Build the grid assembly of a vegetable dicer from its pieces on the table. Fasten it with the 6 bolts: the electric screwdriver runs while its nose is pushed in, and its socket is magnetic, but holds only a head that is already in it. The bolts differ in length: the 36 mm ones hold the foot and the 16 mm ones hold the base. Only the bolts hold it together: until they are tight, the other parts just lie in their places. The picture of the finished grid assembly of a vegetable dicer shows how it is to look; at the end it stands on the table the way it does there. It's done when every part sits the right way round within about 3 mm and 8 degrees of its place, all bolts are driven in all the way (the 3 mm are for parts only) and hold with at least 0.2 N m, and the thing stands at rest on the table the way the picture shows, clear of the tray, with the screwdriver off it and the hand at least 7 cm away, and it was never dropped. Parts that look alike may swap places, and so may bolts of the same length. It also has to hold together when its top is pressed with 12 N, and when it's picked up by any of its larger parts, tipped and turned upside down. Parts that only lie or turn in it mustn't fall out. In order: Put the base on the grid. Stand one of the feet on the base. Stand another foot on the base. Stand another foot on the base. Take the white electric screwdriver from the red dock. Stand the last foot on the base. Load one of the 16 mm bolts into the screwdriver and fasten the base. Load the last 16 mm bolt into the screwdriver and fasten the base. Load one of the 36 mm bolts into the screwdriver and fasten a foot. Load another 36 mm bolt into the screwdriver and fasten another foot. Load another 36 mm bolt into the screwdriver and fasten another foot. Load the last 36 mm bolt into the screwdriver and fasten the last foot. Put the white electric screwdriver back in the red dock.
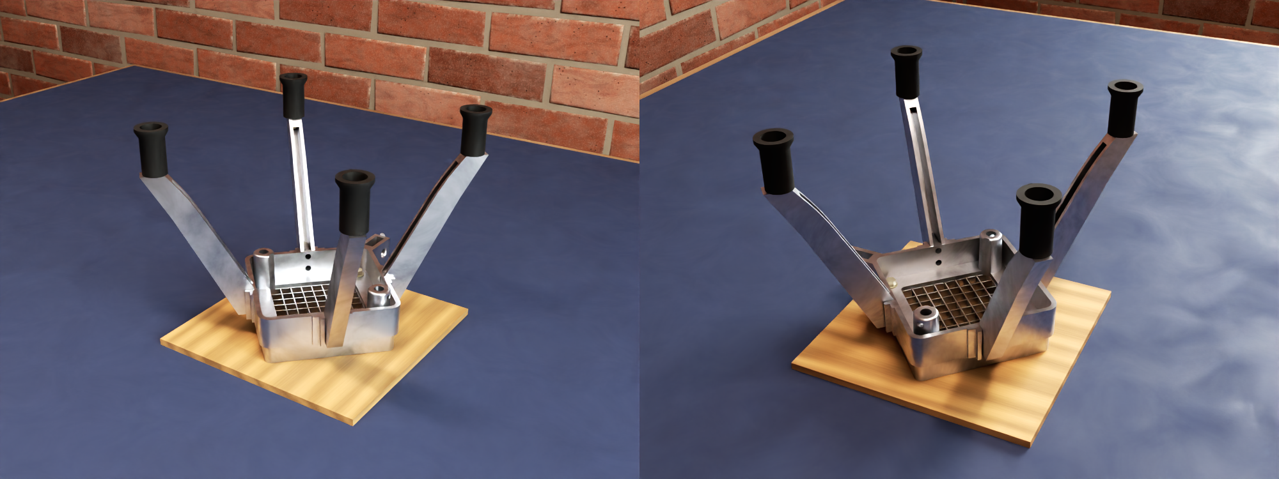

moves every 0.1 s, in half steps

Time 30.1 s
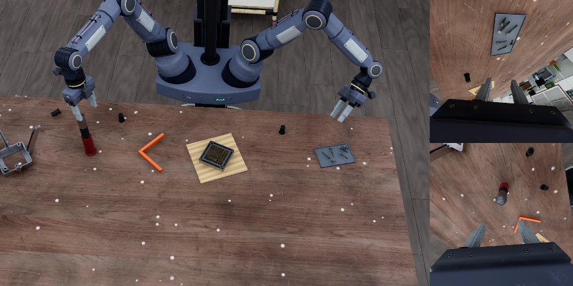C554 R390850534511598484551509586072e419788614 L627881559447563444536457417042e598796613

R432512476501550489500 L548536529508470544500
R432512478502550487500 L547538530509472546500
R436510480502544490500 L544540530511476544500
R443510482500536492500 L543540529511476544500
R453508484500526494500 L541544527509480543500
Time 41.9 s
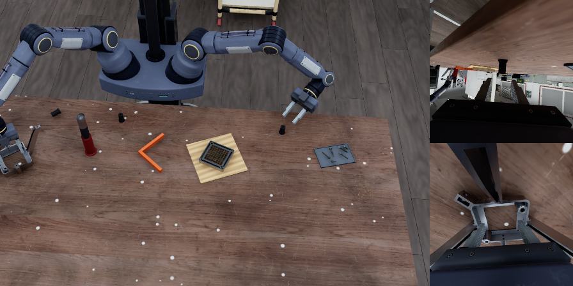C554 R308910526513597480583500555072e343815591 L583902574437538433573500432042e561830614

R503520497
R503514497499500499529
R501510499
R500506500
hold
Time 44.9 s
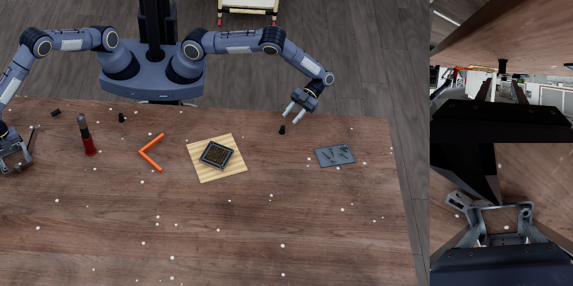C554 R309913525514597480583500555092e342817590 L583902574437538433573500432042e561830614

R501452499499498501500
R506440497
R518428484499496499500
R533420470500492497500
R553422460499490496500
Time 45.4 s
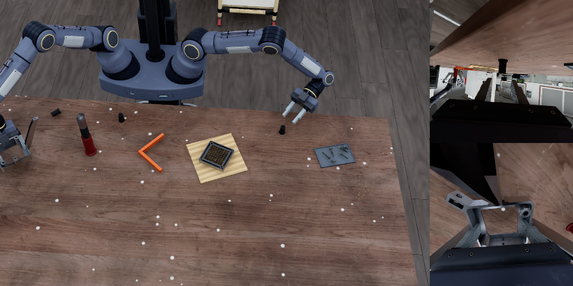C554 R314896520515597480581499559092e346811592 L583902574437538433573500432042e561830614

R566428456499488496500
R578438461499486496500
R588448466500486494500
R596452472499488496500
R599456478500488497500
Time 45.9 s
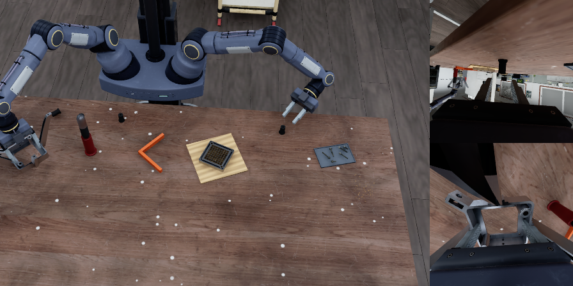C554 R336883510521596482574497568092e354807590 L583902574437538433573500432042e561830614

R601460483500488497500
R605462488500488497500
R605468496500488500500
R606472501500488500500
R605476505499488499500
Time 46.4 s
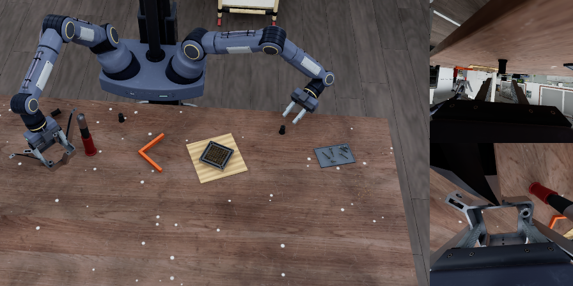C554 R364875508524596485566496575092e366801592 L583902574437538433573500432042e561830614

R603478509500488497500
R604478513500488500500
R605482518500488500500
R606484525500488500500
R602486529500490500500
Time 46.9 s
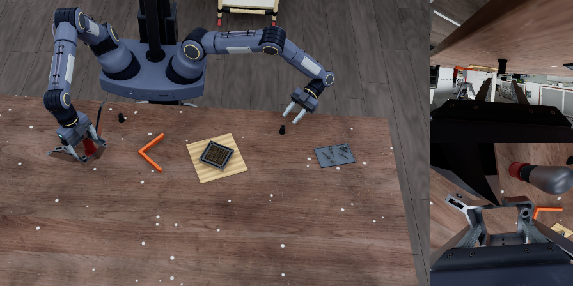C554 R390871511525596487558496581092e376795595 L583902574437538433573500432042e561830614

R602488532499490501500
R600492533500490503500
R603494539500488503500
R601498543499488501500
R595500548499488501500
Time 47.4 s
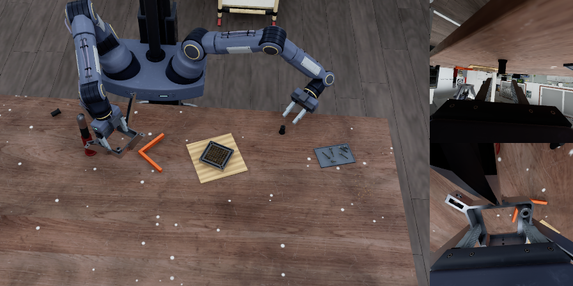C554 R418871520524597489550498587092e386791600 L583902574437538433573500432042e561829614

R593502551499490501500
R594504547499492501500
R599506543499492501500
R603506530
R604506516
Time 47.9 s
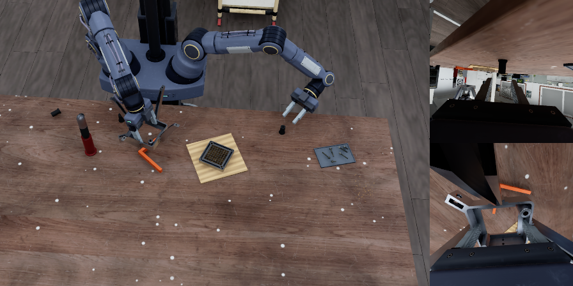C554 R447873531523597490544499590092e398790603 L583902574437538433573500432042e561829614

R603506506500498500500
R606508506
R607512508
R604516508e563536483
R602520508
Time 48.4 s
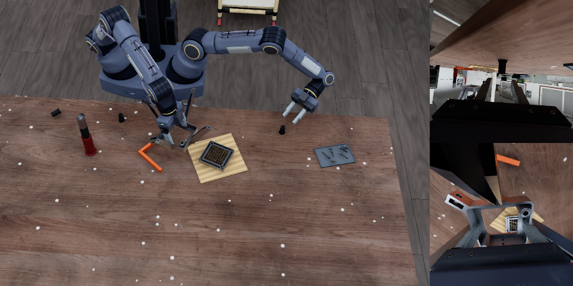C554 R475878532522597490543499590092e415797599 L583902574437538433573500432042e561829614

R602524508
R604528508
R597532506
R593544504
R582552504
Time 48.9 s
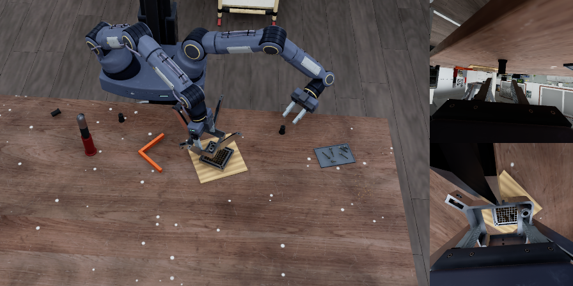C554 R499886533522597490543499590092e433813596 L583902574437538433573500432042e561829614

R565560503
R542560502
R521552502
R507540502
R499526501
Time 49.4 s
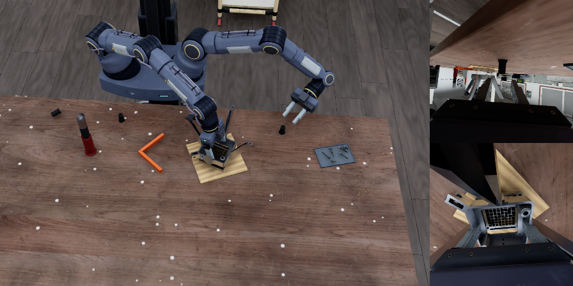C554 R510902533523597490543499590092e442826593 L583902574437538433573500432042e560829614

R496516501
R497508503
R497504503
hold
hold
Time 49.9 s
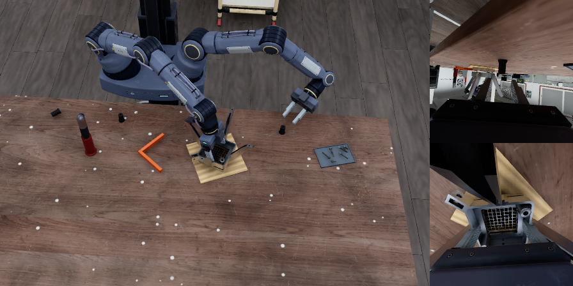C554 R510906533523597490543499590092e442827593 L583902574437538433573500432042e561829614

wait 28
R499496501
R499500501
R497506503
R497508503
R497506503
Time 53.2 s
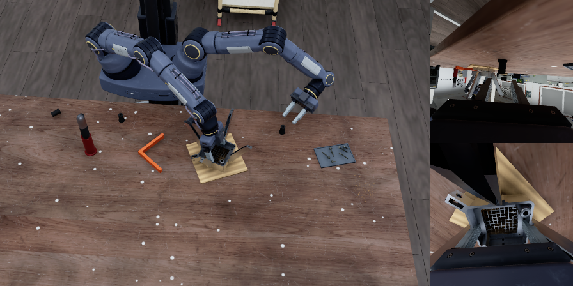C554 R510907533523597490543499590092e443828593 L583902574437538433573500432042e561829614

R497504503
R497502503499500501500
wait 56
R499498501500500500490
R499498501500500500490
R499498501500500500490
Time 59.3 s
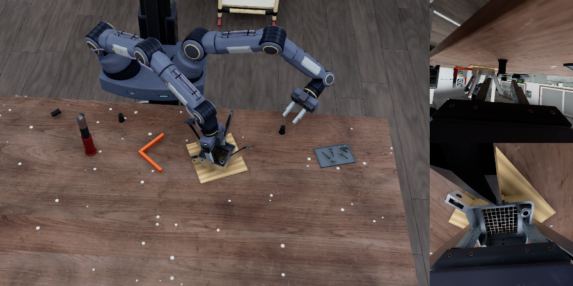C554 R510908533522597490543500590092e443829593 L583902574437538433573500432042e561829614

hold
hold
R499498501500500500490
hold
hold
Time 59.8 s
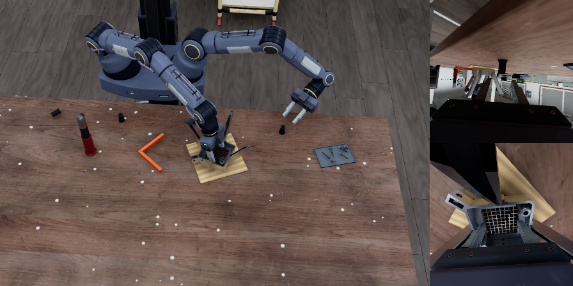C554 R510908533522597490543500590073e443829593 L583902574437538433573500432042e561829614

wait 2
R497494503 L497500500
R494480505 L492506494
R490464507 L486512491
R487450506 L486516491
R485444508500500500470 L489514491499500501500
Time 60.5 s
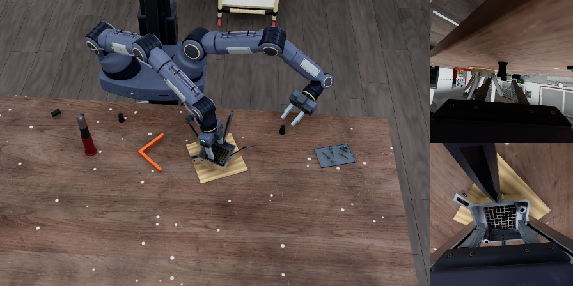C554 R509902534522597490543500590073e441824594 L581905572437538433573500432042e560830613

R485440508 L492510494
R481436509 L494508497
R473428511500498500500 L494506500
R460424515499494501500 L494502500
R440424520498488504500
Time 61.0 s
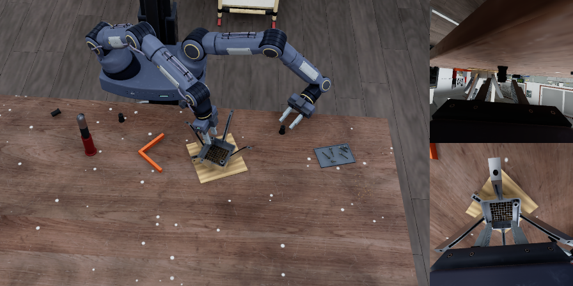C554 R503885536522597489541500591043e435812598 L580907571436537432573500431042e561831612

R422428525498484507500
R411440527497480508500 L499498501
R405452530497478508500
R399462532498480507500
R395466536498480507500
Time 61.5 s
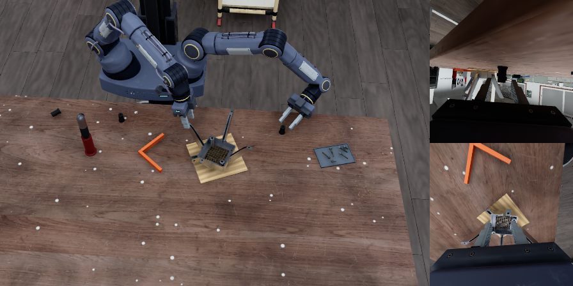C554 R480870543518598490525505597043e418794606 L580907571436537432573500431042e561831612

R392472536500480508500e419454530
R391478535500480508500
R392484533500482508500
R389488533498482507500
R391492532498482507500
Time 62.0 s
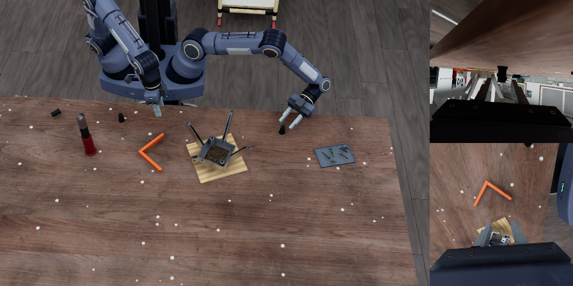C554 R452865552514599491507508599043e397783616 L580907571436537432573500431042e561831612

R391496532500482506500
R392498530501482507500
R391502532501480507500
R392504533501480507500
R394506532500482506500
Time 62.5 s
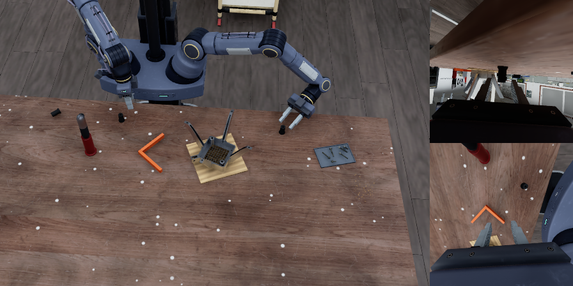C554 R424865560510599493489508599043e378780627 L580907571436537432573500431042e561832612

R392510533498482507500
R394514532500482506500
R392516533501482507500
R394518532501482507500
R395524533501482507500
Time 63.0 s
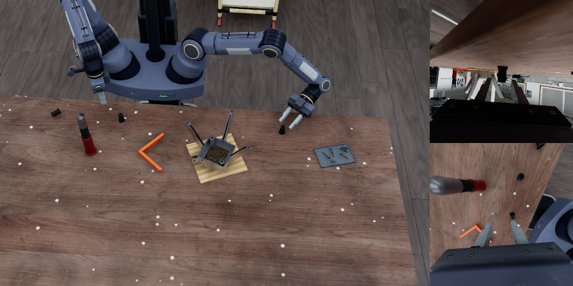C554 R398868568506600494474507596043e364781639 L580907571436537432573500431042e561832612

R398528534501482507500
R395530533501482507500
R397534532500482506500
R398540531500482506500
R401544531501480507500
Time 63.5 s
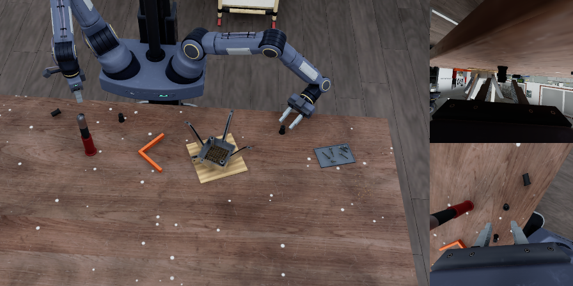C554 R369878577501600495456505590043e358782648 L580907571436537432573500431042e561832612

R401550531501480507500
R408558530503482506500
R415564526503484506500
R427566524501486507500
R438562518500490506500
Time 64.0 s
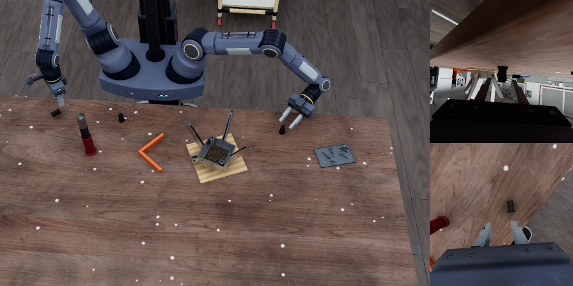C554 R348892584497600497443501582043e359782643 L580907571436537432573500431042e561832612

R453554513500494503500
R470538509
R481524506500498500500
R490516504
R491512502
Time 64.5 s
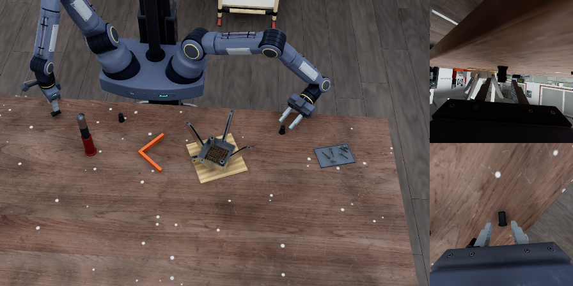C554 R339903586496600497439500579043e359783632 L580907571436537432573500431042e561832612

hold
hold
R499500501
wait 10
L497500500
L493506495
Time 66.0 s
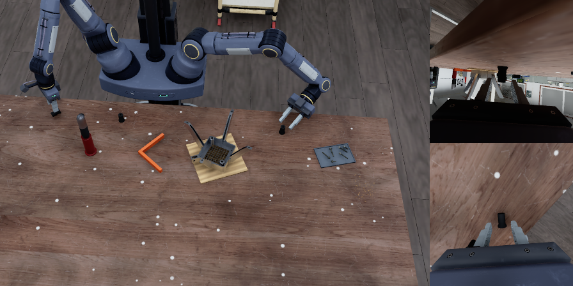C554 R338904586496600497439500579043e359783631 L580907571436537432573500432042e561832612

L489512491
L488516490
L488514490
L490510492
L493506495
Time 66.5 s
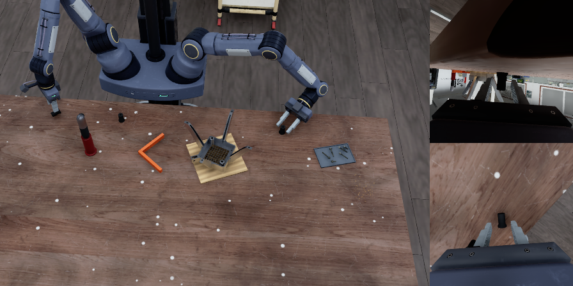C554 R338904586496600497439500579043e359783631 L577911568436537432573500431042e561833610

L493504498
L496504498
hold
hold
L499498501500500500460
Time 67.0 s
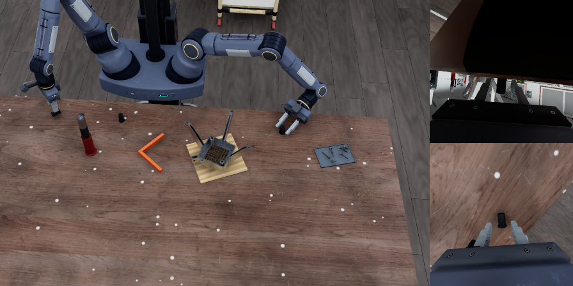C554 R338904586496600497439500579043e359783631 L577912567436537432573500431042e561834610

L499498501500500500460
L499498501500500500460
L500496503500500500465
hold
hold
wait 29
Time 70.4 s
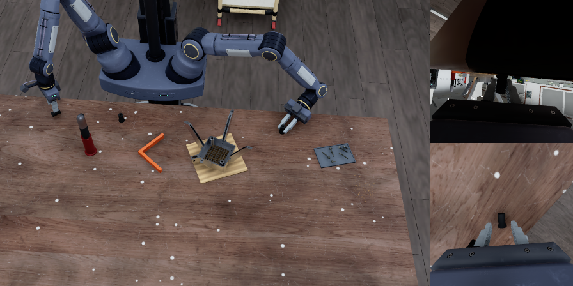C554 R338904586496600497439500579043e359783631 L577912567436537433573501431021e561834610

L499488501
L499472501
L497452500497502497500
L496438498492504494500
L492430494481508488500
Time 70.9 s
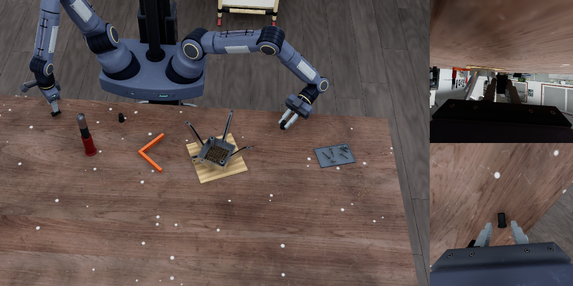C554 R338904586496600497439500579043e359783631 L576902567436536432571495430021e558827611

L488434492468514480500
L486442488460518474500
L486448488457518474500
L485452484454518474500
L484456482456516472500
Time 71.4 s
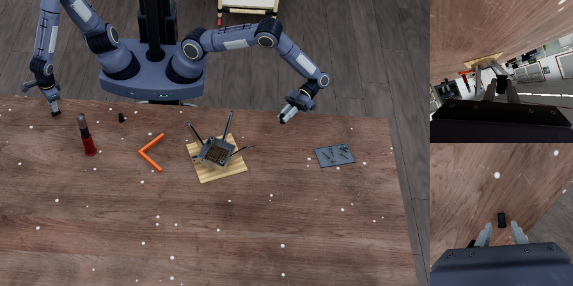C554 R338904586496600497439500579043e359783631 L573888563433526431555454430021e556820614

L481458479456514472500
L477458478456512472500
L478460476456512472500
L477460475454510474500
L476464473454508474500e490490495
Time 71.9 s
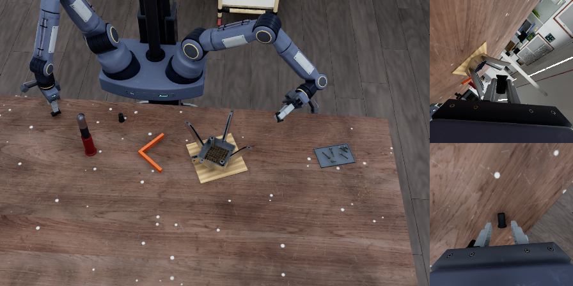C554 R338904586496600497439500579043e359783631 L567878556430514430532418452021e554816615

L476466473455508471500
L474468472455508471500
L473468470453506472500
L473472470454504474500
L473472470456502472500
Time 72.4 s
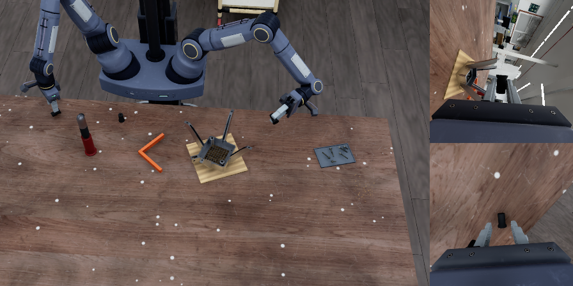C554 R338904586496600497439500579043e359783632 L561871549429504430509401486021e552815614

L473474470456502472500
L472474469453500472500
L472478469453500472500
L473478470454498474500
L473480470454496474500
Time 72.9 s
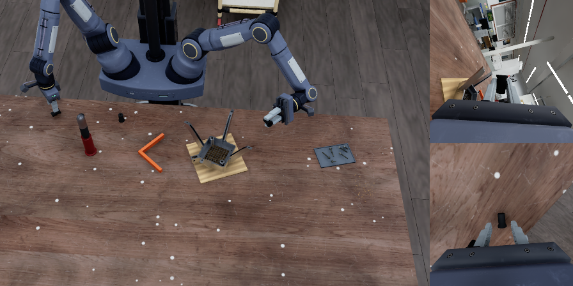C554 R338904586496600497439500579043e359783631 L554865540428492431484405527021e551814613

L472482469453496472500
L472484469453494472500
L473486468453492472500
L472488469453492472500
L472490469454492474500
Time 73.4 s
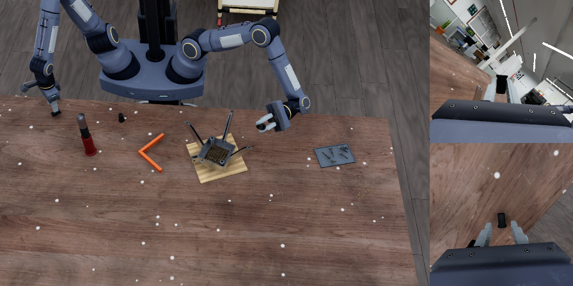C554 R338904586496600497439500579043e359783632 L546861530428479433459436564021e552816610

L472492469454490474500
L474496472454488474500
L476498473454486474500
L479502474454486474500
L478508476457486477500
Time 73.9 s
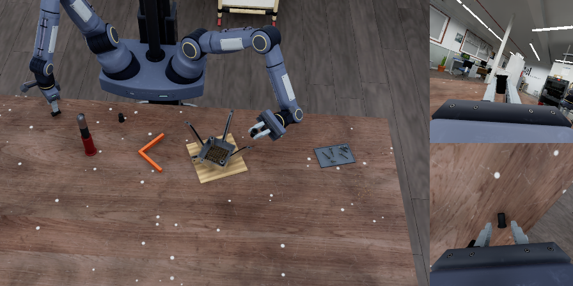C554 R338904586496600497439500579043e359783632 L540861522430469436440478577021e553821606

L480516478460486480500
L484526482470488484500
L491534490482492489500e504532478
L494532497
L497524503
